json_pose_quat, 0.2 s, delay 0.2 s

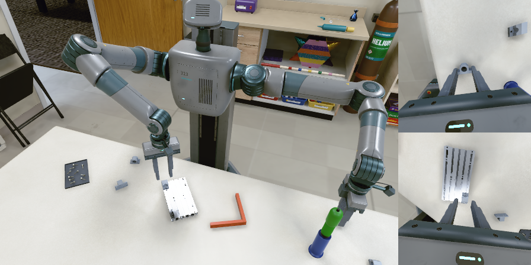R 494 1 87, 0 0 -100, 61 -79 0, 40. L 403 670 19, 0 0 -100, 100 8 0, 42. Base. Camera 1135 379 889, -73 -27 -63, -35 94 1
{"right": {"position": [0.494, 0.001, 0.087], "rotation": [0.001, 0.946, 0.325, -0.001], "gripper": 0.040}, "left": {"position": [0.403, 0.670, 0.019], "rotation": [0.001, 0.680, 0.734, -0.001], "gripper": 0.042}, "base": [0.000, 0.000, 0.000]}

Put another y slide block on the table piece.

{"right": {"position": [0.494, 0.002, 0.087], "rotation": [0.000, 0.946, 0.325, -0.001]}, "left": {"position": [0.405, 0.664, 0.060], "rotation": [0.001, 0.660, 0.751, -0.002], "gripper": 0.001}}
